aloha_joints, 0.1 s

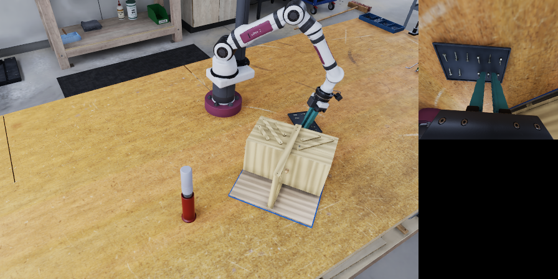R joints -40 49 96 -26 58 141, 310 215 22, -9 -26 -96, 94 -33 0, 13. Camera 1007 -669 880, -64 38 -67, 50 86 1
[-0.696, 0.850, 1.668, -0.456, 1.015, 2.468, 0.16]

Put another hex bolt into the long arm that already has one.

[-0.696, 0.861, 1.668, -0.454, 1.002, 2.475, 0.16]
